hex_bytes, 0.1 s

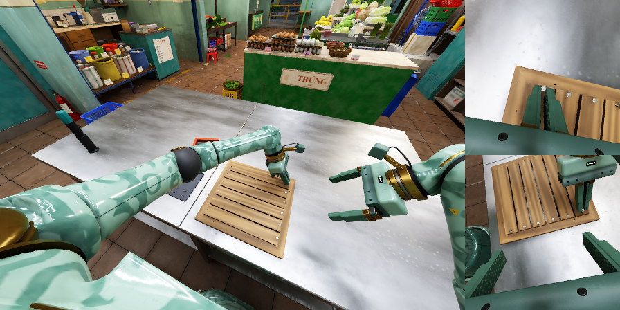R 272 369 208, -54 81 24, 42 1 91, 110. L 215 514 359, 45 86 -24, -39 -5 -92, 6. Base. Head 23 46. Camera 562, 0 72 70, 100 0 0

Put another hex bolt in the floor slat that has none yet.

80080080080080080000C7FD7FB80D800800800FF8800800800800800
